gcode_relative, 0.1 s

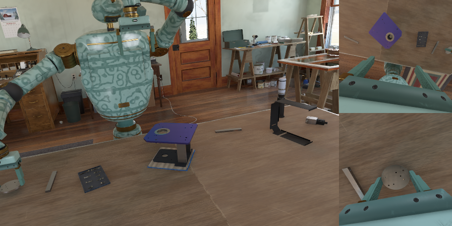R 511 -480 38, 0 0 -100, -4 -100 0, 73. L 462 70 462, 0 0 -100, 0 -100 0, 110. Base. Camera 1408 -58 537, -91 22 -34, 27 96 -9

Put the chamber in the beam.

T1 G91 G1 X0.1 Y8.2 Z12.3 A0.0 B0.0 C-1.2 S63.4
